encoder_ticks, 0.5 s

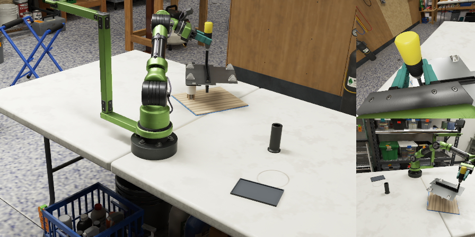R joints -38 49 3 56 -101 101 -107, 562 201 1014, 59 -70 -39, -76 -65 0, 35. Camera -1131 -1054 1618, 69 58 -43, 65 -76 3
1615,2609,2077,2687,899,3202,830,35

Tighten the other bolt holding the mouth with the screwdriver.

1617,2614,2080,2692,902,3197,840,25
